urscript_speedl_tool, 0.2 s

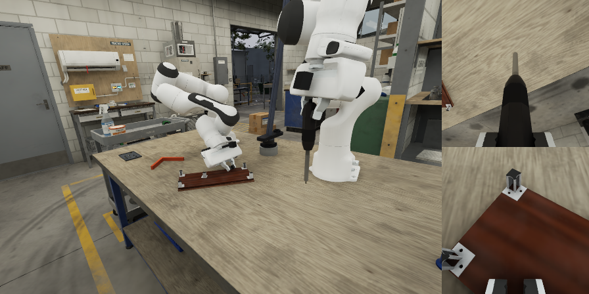R 19 377 878, 47 72 -52, -74 0 -67, 14. L 203 84 485, -24 97 -4, 16 0 -99, 28. Camera 1168, -2 30 95, 100 7 0

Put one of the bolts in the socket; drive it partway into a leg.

speedl(in_tool([0.000, 0.000, 0.000, 0.00, 0.00, 0.00]), a=5) # right
rq_move(210) # right
speedl(in_tool([0.024, 0.037, -0.009, -0.07, -0.02, -0.20]), a=5) # left
rq_move(255) # left
